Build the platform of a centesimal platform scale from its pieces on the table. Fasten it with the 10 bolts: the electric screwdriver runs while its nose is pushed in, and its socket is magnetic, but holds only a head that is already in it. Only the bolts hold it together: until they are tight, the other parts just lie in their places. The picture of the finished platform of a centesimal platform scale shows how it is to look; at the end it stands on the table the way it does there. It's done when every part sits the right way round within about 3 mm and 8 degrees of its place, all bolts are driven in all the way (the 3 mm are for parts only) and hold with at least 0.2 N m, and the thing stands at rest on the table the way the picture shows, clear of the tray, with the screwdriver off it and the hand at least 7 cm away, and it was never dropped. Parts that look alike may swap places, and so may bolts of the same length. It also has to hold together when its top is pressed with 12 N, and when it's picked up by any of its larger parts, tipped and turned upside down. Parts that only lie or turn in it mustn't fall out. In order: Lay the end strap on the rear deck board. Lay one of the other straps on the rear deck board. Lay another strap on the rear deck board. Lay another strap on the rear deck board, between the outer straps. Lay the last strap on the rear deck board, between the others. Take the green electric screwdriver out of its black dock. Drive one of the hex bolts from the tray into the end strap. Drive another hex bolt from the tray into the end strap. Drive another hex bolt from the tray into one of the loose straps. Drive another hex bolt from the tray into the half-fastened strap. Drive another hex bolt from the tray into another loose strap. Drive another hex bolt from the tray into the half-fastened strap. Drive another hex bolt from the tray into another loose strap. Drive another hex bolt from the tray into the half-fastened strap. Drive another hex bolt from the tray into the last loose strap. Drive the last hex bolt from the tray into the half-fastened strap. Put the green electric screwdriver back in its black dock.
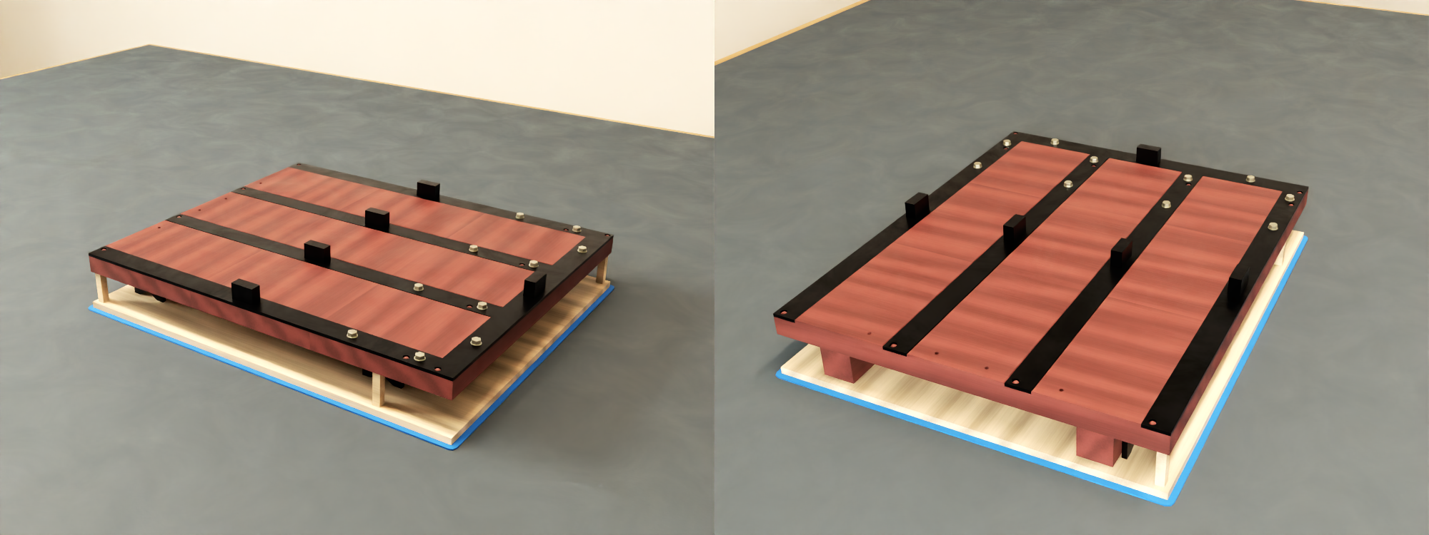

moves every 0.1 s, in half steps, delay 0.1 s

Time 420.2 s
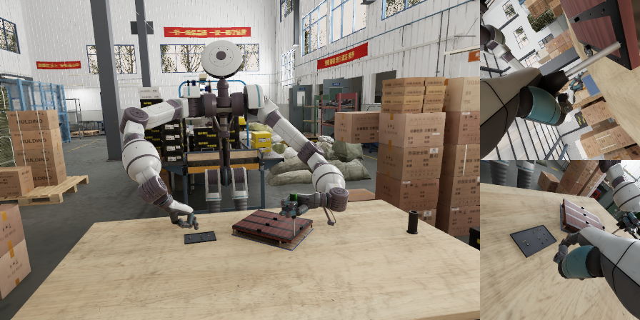C511 R433635543500600501579500562000t544595617i540636650m508550580e372521605 L539611542425502433567507426000t547424628i529450582m508450581e594576663

hold
L502510501
hold
hold
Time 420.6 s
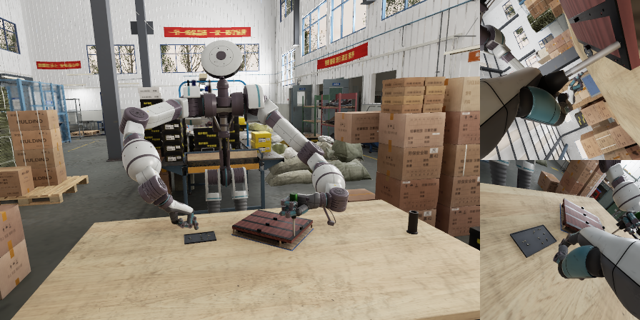C511 R433635543500600501579500562000t544595617i540636650m508550580e372521605 L539611542425502433567507426000t547424628i529450582m508450581e594576663

L503510503
L503512503
hold
hold
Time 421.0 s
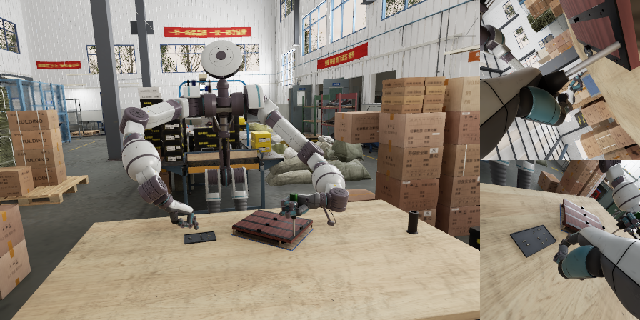C511 R433634543500600500579500562000t544595617i540636650m508550580e372521605 L539611542425502433567507426000t547424628i529450582m507450581e594576663

hold
hold
hold
hold
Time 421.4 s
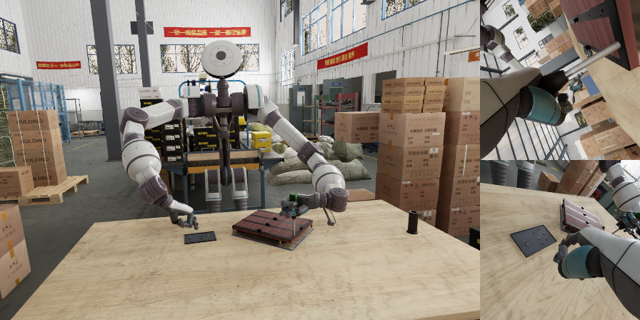C511 R433635543500600501579500562000t544595617i540636650m508550580e372521605 L539611542425502433566507426000t547424628i529450582m507450581e594576663

L502512501
Li502492490
hold
L503512503
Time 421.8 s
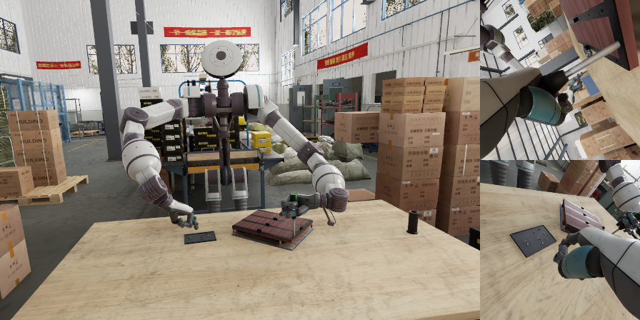C511 R433634543500600500579500562000t544595617i540636650m508550580e372521605 L539611541426502433567507426000t547424628i530451582m508451580e594576663

hold
hold
hold
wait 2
Le481522505
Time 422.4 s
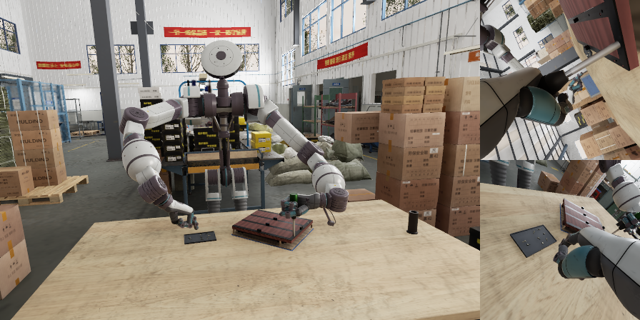C511 R433635543500600501579500562000t544595617i540636650m508550580e372521605 L539612542425502433567507426000t547424628i530450582m508451581e594576663

Li501491490
hold
hold
hold
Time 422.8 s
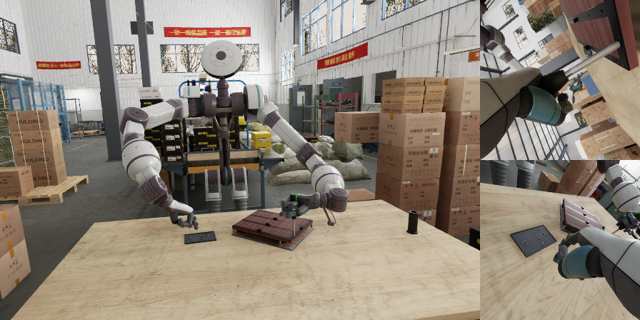C511 R433634543500600500579500562000t544595617i540636650m508550580e372521605 L539611542425502433567507426000t547424628i530450582m508451581e592578663

hold
hold
hold
hold
hold
hold
hold
hold
hold
Lm500492493
hold
hold
hold
hold
hold
hold
hold
hold
hold
Lm501492492
hold
hold
hold
hold
Lm500492492
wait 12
Li502492490
hold
hold
hold
hold
hold
hold
Li501492490
hold
hold
hold
hold
hold
hold
hold
hold
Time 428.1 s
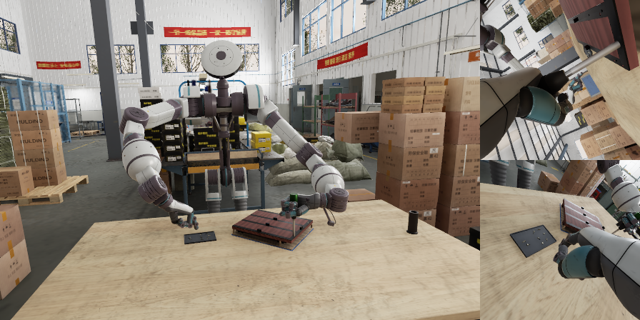C511 R433634543500600500579500562000t544595617i540636650m508550580e372521605 L539611542425501433567507426000t547424628i530450582m508450581e592578663

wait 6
L501508504
R497502497501498502500 L495494503498498499500
R492500492500496500500 L483478505496496493500
R484498486500492500500 L455476510492494486500
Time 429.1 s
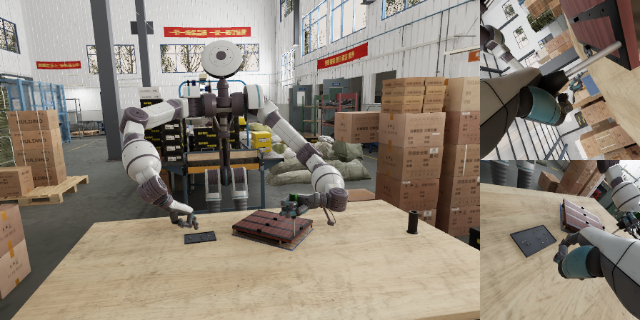C511 R433635543500600501579500562000t544595617i540636650m508550580e372521605 L538611542426502433567506426000t547424628i530450582m508450581e593578664

R478500481500488500500 L427478515493494481500
R475504476500484500500 L401492524494494477500
R474508472501482502500 L387502525496492476500
R479506468501482502500 L378506522496492476500
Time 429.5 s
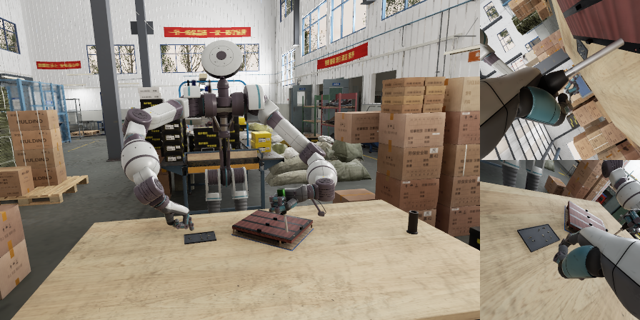C511 R429634539500600501573499568000t544595617i540636650m508550580e376523604 L525607544429507430570493429000t547424628i530450582m508450581e598579671

R488506470501482502500 L375510520496492476500m499492492
R491508473501482502500 L373514521496494478500
R496506476499482502500 L372512523498494478500
R501508481498482501500 L371514521498494478500
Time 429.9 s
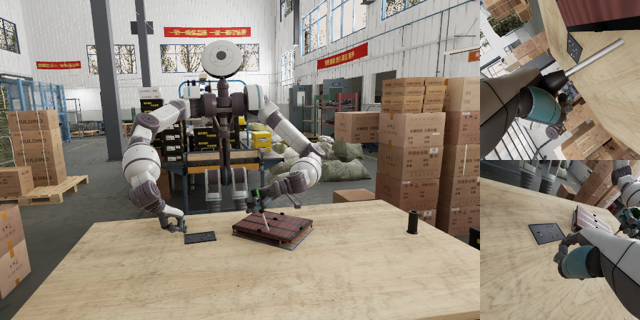C511 R425635532500600501563499577000t544595617i540636650m508550580e387529601 L499609548435515425572479434000t547424628i530450582m507450581e598580672

R507510486498482501500 L373516519498494478500
R510512491501482502500 L375522518498494478500
R514514496501480502500 L376522516498492478500i501492490m500492492
R519514503499482502500 L375526514500492477500
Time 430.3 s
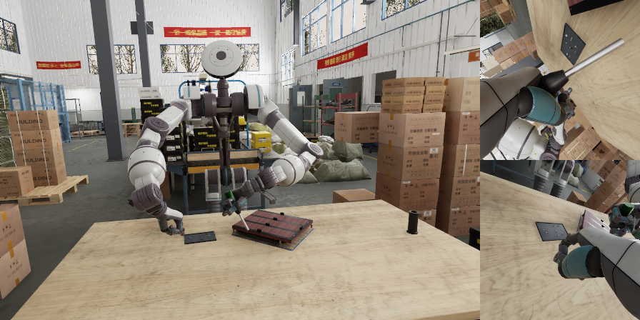C511 R426636529500600501553499585000t544595617i540636650m508550580e398534600 L472613551442522422571466438000t547424628i530450582m507450581e592577663

R521514509499482502500 L374528514501494479500m501492492
R521512517501482502500 L374528516500494477500
R523516525500482500500 L375530518502494477500
R525516531500482500500 L376526516502492477500
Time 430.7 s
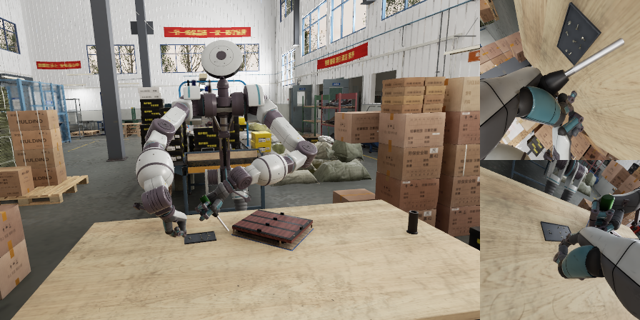C511 R430639531500600501540500591000t544595617i540636650m508550580e403535599 L447619554449528418568455442000t547424628i530450582m508450581e580573648

R524516537500482500500 L374530516502492477500
R526520545500482500500 L374534516500490475500
R525522549500480500500e485482498 L377538511500490475500e360532479
R524520554502482499500 L381542510501490473500
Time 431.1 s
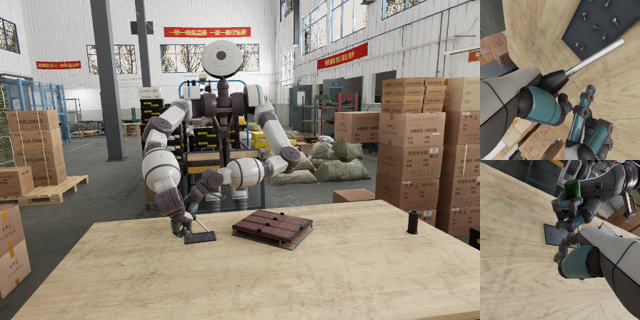C511 R436643538499600500528500596000t544595617i540636650m508550580e399532599 L421626556458535416562444446000t547424628i530450582m508450581e555580642

R520520555502482499500 L393548509503490472500e362510484
R515518550500486500500 L417552507502490475500e384496483
R510512539500488500500 L443548503503492479500e412474473
R506502521 L471536499502494485500e448468474
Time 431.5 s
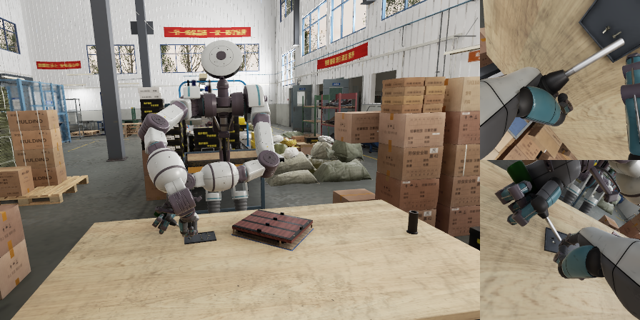C511 R440647549499600500515500599000t544595617i540636650m508550580e396529599 L400637558471541414555433450000t547424628i530450582m508450581e528583638

R504502509502498499500 L492526500e475474482
L502518501503498497500
hold
Lm500493491
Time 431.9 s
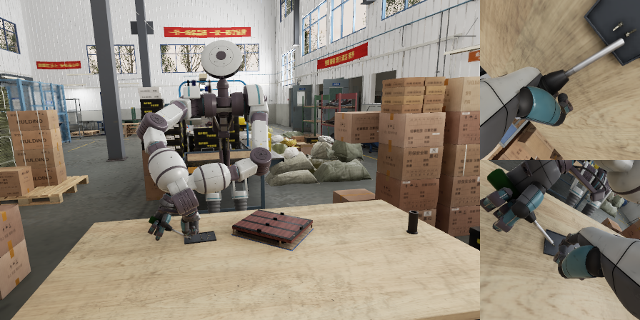C511 R441648552499600500512500599000t544595617i540636650m508550580e395528599 L396643557476542413552429452000t547424628i530450582m508450581e521578635

hold
hold
hold
Lm500492492
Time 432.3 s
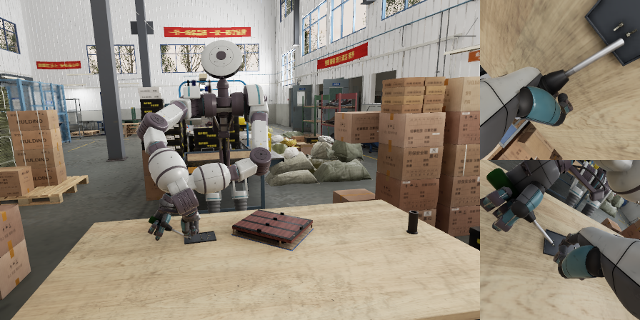C511 R441648552499600500512500599000t544595617i540636650m508550580e395528599 L396643557476543413552430451000t547424628i530450582m508451581e521578635

hold
R501500502
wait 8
Lm500492493
hold
hold
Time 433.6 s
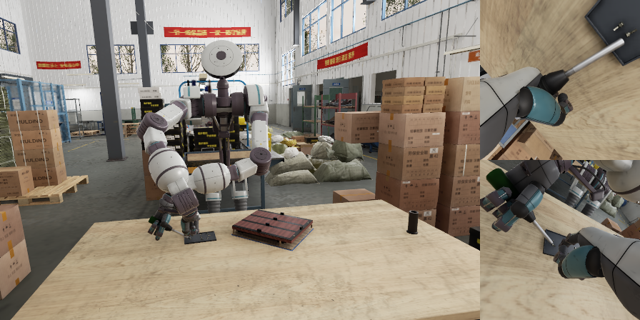C511 R441648552499600500512500599000t544595617i540636650m508550580e395528599 L396643557476543413552430451000t547424628i530450582m508450581e521578635

hold
hold
hold
Li500491490
hold
hold
hold
Li501492490
Lm500492492
hold
Li502492490
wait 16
Lm501493491
hold
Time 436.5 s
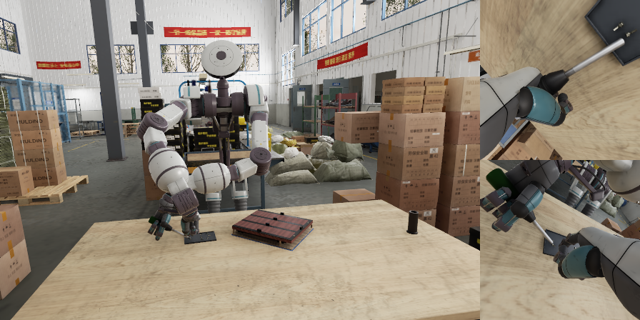C511 R441648552499600500512500599000t544595617i540636650m508550580e395528599 L396643557476543413552430451000t547424628i530450582m507450581e521578635

hold
R500502508 L502500501i501491490
R501506518 L505500503m500492492
R502512522 L507500504
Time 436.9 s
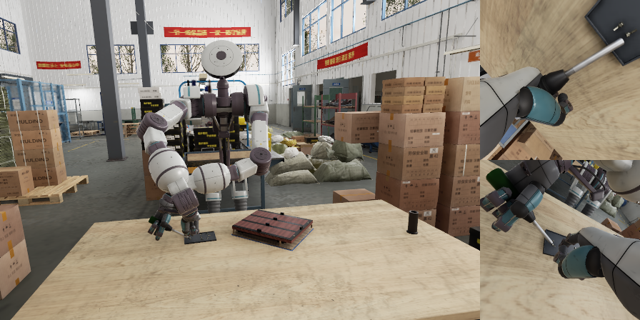C511 R441648552499600500512500599000t544595617i540636650m508550580e394528599 L396643557476543413552430451000t547424628i530450582m508451581e521578635

R503516520 L507500504
R502520516 L505502503
R501522512 L505504503
R500522506 L502504501
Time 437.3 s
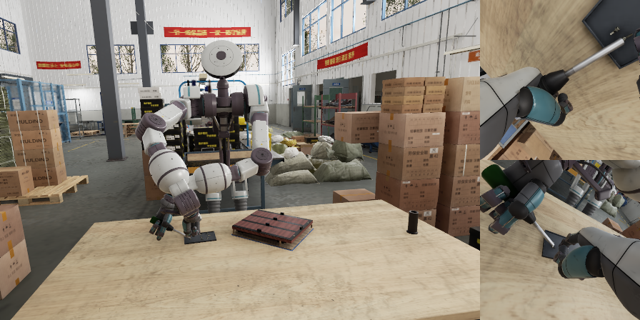C511 R441651557499600500512500599000t544595617i540636650m508550580e393529600 L398643558476543413552430451000t547424628i530450582m508450581e522579635

R499522504 L502504501
R501516502 L501504502
R501510502 L502506501
L504504501
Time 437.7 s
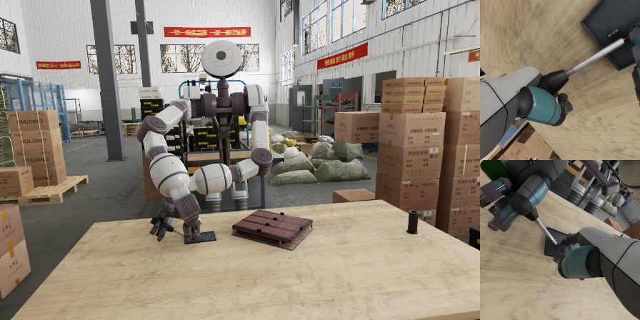C511 R441655558499600500512500599000t544595617i540636650m508550580e394532600 L398645558476543413552430451000t547424628i530450582m508450581e523579636

L506502500m499492492
L506498498
Ri501500500 L506498498
L506498500
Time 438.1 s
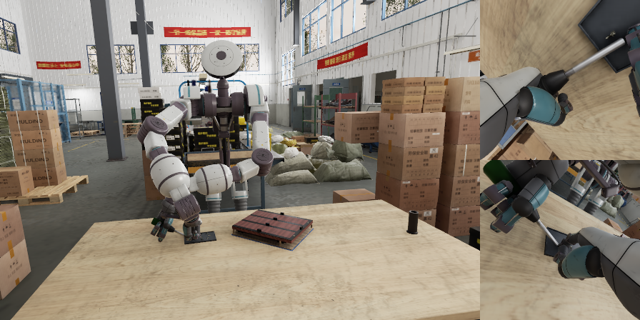C511 R441656558499600501512499599000t544595617i540636650m508550580e394532600 L399645558476543413551430451000t547424628i530450582m507450581e523580636

R500504500 L506498500
Ri501499499
L504498499m501492493
R502498499 L504496499
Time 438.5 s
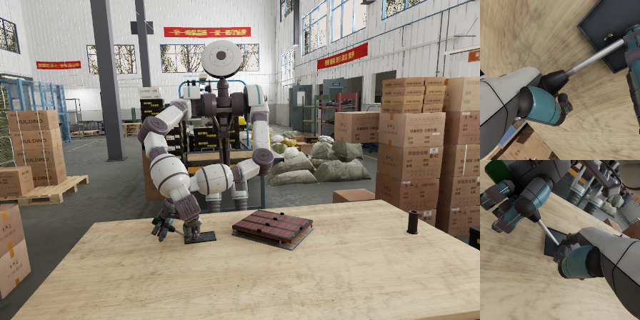C511 R441656558499600501513499599000t544595617i540637649m508550580e394533600 L400645558476543413552430451000t547424628i530450582m507450581e524580636

R504490499i501498501 L502494499
R503482495i501500501e484498502 L500490500
R502474491i500500501 L496486501m500492492
R498474486 L492484500
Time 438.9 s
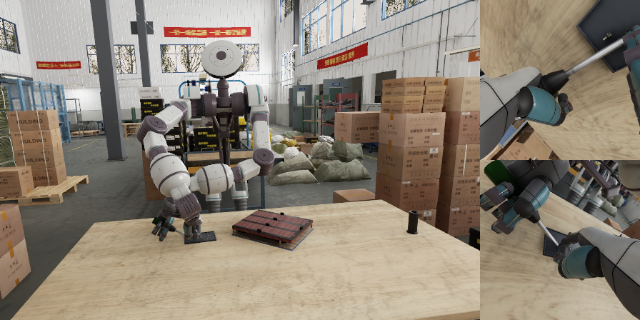C511 R442654557499600500512500599000t544595617i541636649m508550580e393532600 L400644558476543413552430451000t547424628i530450582m508450581e525580636

R496474478 L490484501
R494482477 L492486500e494488491
R494490483 L494492500
R496494491 L496494499
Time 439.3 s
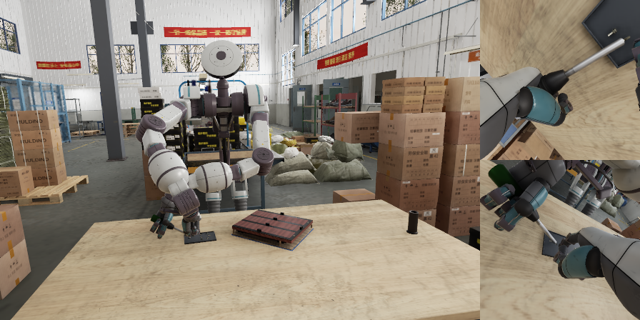C511 R441649554499600500512500599000t544595617i540636650m508550580e393530600 L398641558476543413552430451000t547424628i530450582m508450581e524578635

R499498496
hold
hold
hold
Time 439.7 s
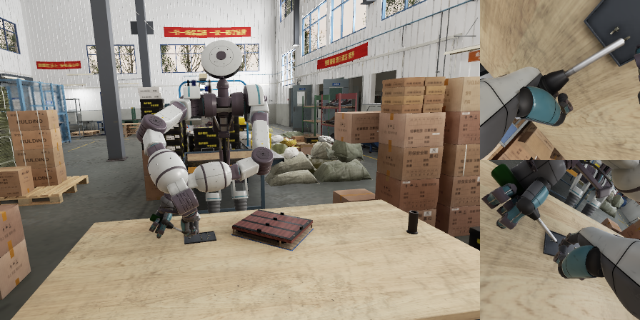C511 R441648552499600500512500599000t544595617i540636650m508550580e393530600 L398641558476543413552430451000t547424628i530450582m508450581e523578634

hold
hold
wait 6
Lm500493491
hold
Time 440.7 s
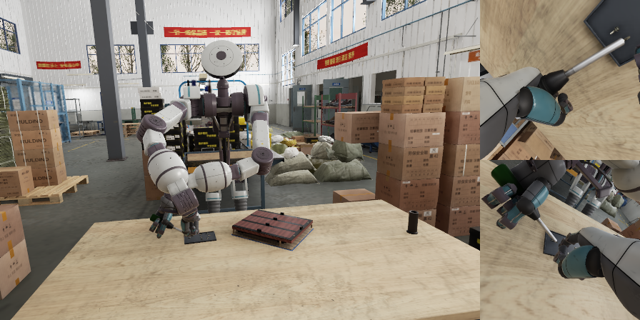C511 R441648552499600500512500599000t544595617i540636650m508550580e393530600 L398641558476543413552430451000t547424628i530450582m508450581e523578634

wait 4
Li501491491m500492492
hold
hold
hold
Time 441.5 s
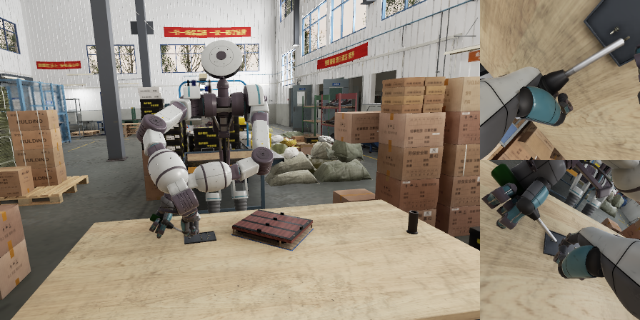C511 R441648552499600500512500599000t544595617i540636650m508550580e393530600 L398641558476543413552430451000t547424628i530450582m508450581e523578634

hold
L500498500
L500486500
R500502500 L504468499502502501500
L517448502503502505500i501492490
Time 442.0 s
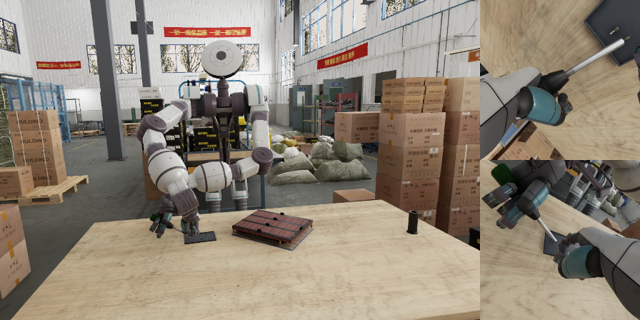C511 R441648552499600500512500599000t544595617i540636650m508550580e393530600 L398640558476543413552430451000t547424628i530450582m508450581e523578634

R500500500 L535436507507502511500e562482490
R502496499 L564436516508504514500
R506494498 L594440521506506517500e624486509
R510490499 L613450522506506517500
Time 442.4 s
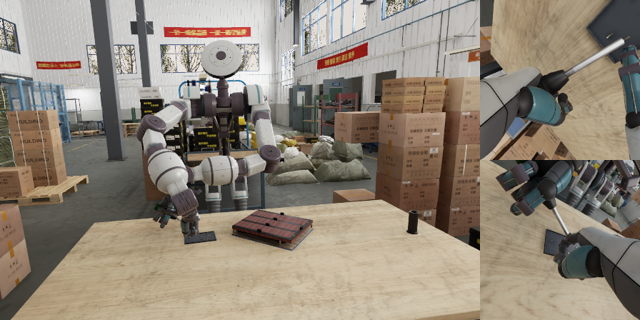C511 R440648552499600500512500599000t544595617i540636650m508550580e393530600 L405628560471544415556435448000t547424628i530450582m508450581e536575633

R514486498 L617454519506506515500e637480524
R514484496 L616460517506506515500e634472529
R514486496 L618462517505506513500
R515484496 L620468518505506513500e627464543
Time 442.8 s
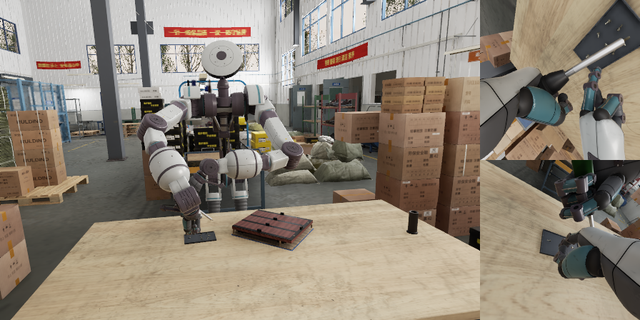C511 R443646552499600500512500599000t544595617i540636650m508550580e394529599 L428618564463543417561444444000t547424628i530450582m508450581e564571638

R518482497 L622472522505504513500e623460551
R520482497 L622476522505504513500
R520482497 L621476520505506513500e611456560
R520484497 L619480521505506513500
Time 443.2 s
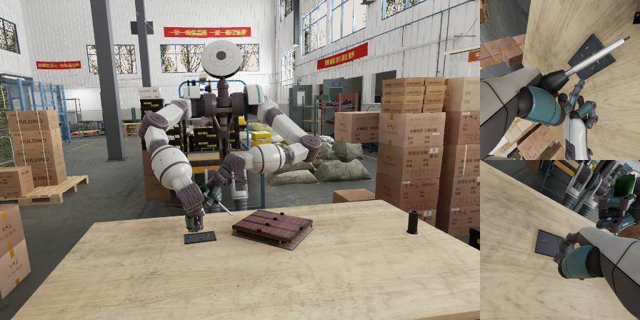C511 R446642551499600500512500599000t544595617i540636650m508550580e396527599 L453611569457541420564451440000t547424628i530450582m508450581e590564649

R519486495 L619480521505506513500m500492493e597458572
R519484493 L619482521504506514500
R519486495 L625484519504506514500
R522488496 L626490523505506513500
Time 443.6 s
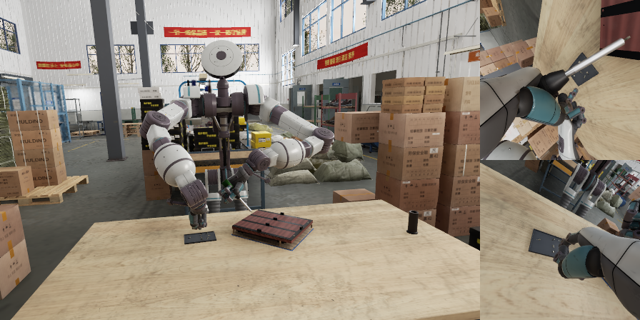C511 R451639550499600500512500599000t544595617i540636650m508550580e398526598 L478607573450539423566459437000t547424628i530450582m508450581e610556664

R521490494 L625488521504506514500
R519488493 L623488521504506514500m500492492
R520492497 L621492520504506514500
R522492496 L621496520504506514500
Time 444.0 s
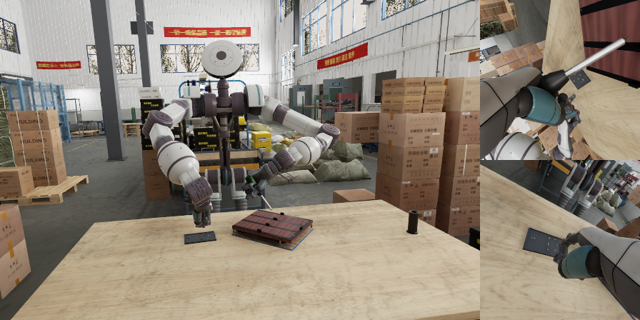C511 R455636549499600500512500599000t544595617i540636650m508550580e402525598 L504604579443535426567468433000t547424628i530450582m508450581e623554684

R523492494 L623498520504508514500
R523494494 L627504520504508515500
R523496494 L626508523502506516500
R524498496 L615516522502506516500i502492490
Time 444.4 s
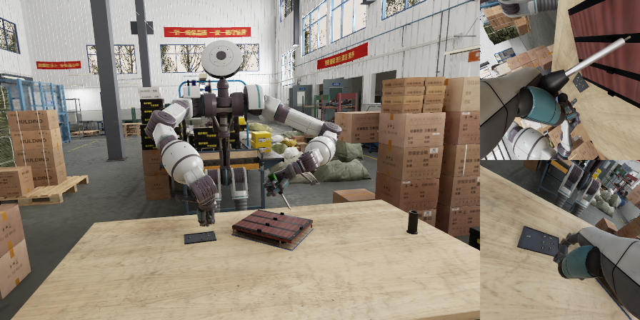C511 R460635548499600500512500599000t544595617i540636650m508550580e406525597 L529603583436531430566476429000t547424628i529450582m507450581e630552699

R524496496 L600522517502508516500e507498525
R515498496 L569532511504506514500
R510500497 L536538505503504510500
L511534501
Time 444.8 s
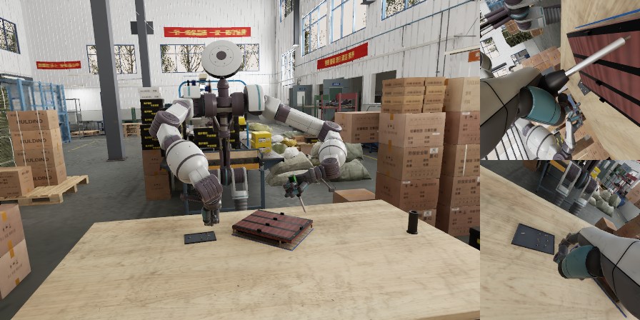C511 R464634547499600500512500599000t544595617i540636650m508550580e410526597 L550607587430524433565485426000t547424628i530450582m508450581e631552705

R499500498 L502522499i501492490
L500510500
hold
R501500502502500499500
